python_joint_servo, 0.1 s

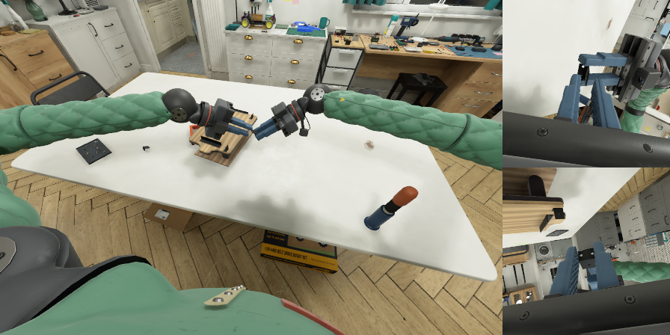R joints 80 36 -87 112 -52 48 122, 612 114 192, -37 78 -50, -91 -42 1, 20. L joints 68 72 -73 138 83 -32 89, 592 150 216, 37 -78 -51, 21 -46 86, 15. Torso joints 589. Camera 136 21 584, 63 16 -76, 24 -97 0
right.servo_j([1.404, 0.622, -1.521, 1.957, -0.903, 0.834, 2.136])
right.gripper.move(0.020)
left.servo_j([1.187, 1.257, -1.279, 2.401, 1.445, -0.563, 1.553])
left.gripper.move(0.015)
torso.move(0.589)

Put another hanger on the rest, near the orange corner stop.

right.gripper.move(0.000)
left.servo_j([1.176, 1.232, -1.282, 2.391, 1.420, -0.555, 1.577])
